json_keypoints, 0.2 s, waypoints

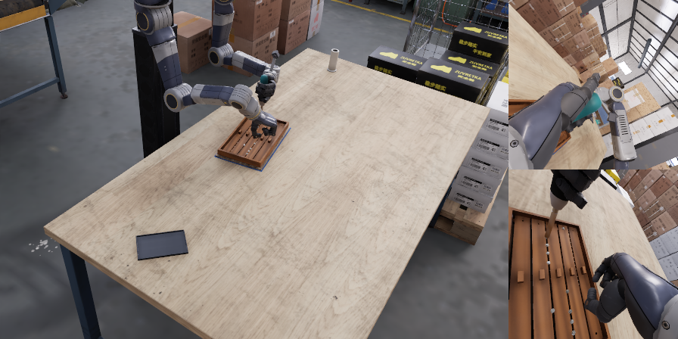R 527 -127 65, 0 0 -100, 48 88 0, 4, tips 18 33 106, 18 61 108, 6 44 75, -10 40 66, -21 39 60. L 418 -46 212, -28 -94 21, -96 29 1, 0, tips 65 -96 78, 21 -44 88, 5 -37 80, -11 -34 74, -30 -53 78. Base. Camera 1277 -1450 1115, -40 68 -62, 83 55 7
{"right": {"points": [526.4, -126.4, 184.8, 521.0, -137.0, 64.8, 532.3, -116.1, 64.8], "thumb": [17.5, 33.5, 106.3], "index": [18.3, 60.8, 107.9], "middle": [6.3, 43.7, 74.6], "ring": [-9.6, 40.0, 66.3], "little": [-21.2, 39.1, 59.6]}, "left": {"points": [451.9, 66.6, 186.9, 408.3, -42.8, 211.8, 427.4, -48.7, 211.6], "thumb": [65.4, -96.0, 78.2], "index": [21.1, -44.3, 87.7], "middle": [4.6, -37.1, 80.2], "ring": [-11.1, -34.0, 73.6], "little": [-29.6, -52.9, 78.3]}, "base": [0.0, 0.0, 0.000]}

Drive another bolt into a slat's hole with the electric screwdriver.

{"right": {"points": [526.8, -126.2, 184.8, 521.3, -137.0, 64.8, 532.8, -115.9, 64.8], "thumb": [17.2, 33.8, 106.4], "index": [18.1, 60.0, 107.7], "middle": [6.3, 43.8, 74.7], "ring": [-9.6, 40.0, 66.4], "little": [-21.1, 39.1, 60.4]}, "left": {"points": [451.8, 66.4, 183.8, 408.4, -42.9, 209.4, 427.5, -48.8, 209.1], "thumb": [64.7, -95.4, 79.7], "index": [21.2, -43.7, 81.9], "middle": [4.6, -38.0, 75.1], "ring": [-11.1, -34.1, 70.8], "little": [-29.5, -52.3, 77.4]}, "base": [0.1, -0.2, 0.000]}
